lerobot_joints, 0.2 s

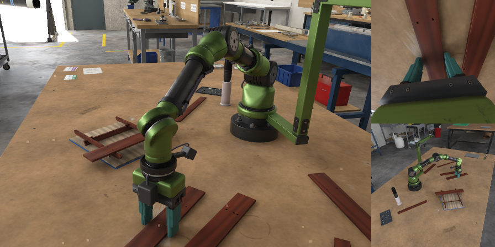R joints -40 61 11 57 -32 75 -16, 400 407 13, 0 -1 -100, -71 70 0, 56. Camera 472 911 459, -22 -89 -40, -97 23 2
{"j1.pos": -40.2, "j2.pos": 60.7, "j3.pos": 11.3, "j4.pos": 56.6, "j5.pos": -32.2, "j6.pos": 75.4, "j7.pos": -16.0, "grip.pos": 60}

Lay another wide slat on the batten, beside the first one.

{"j1.pos": -40.2, "j2.pos": 60.8, "j3.pos": 11.3, "j4.pos": 56.7, "j5.pos": -32.1, "j6.pos": 75.1, "j7.pos": -15.9, "grip.pos": 60}
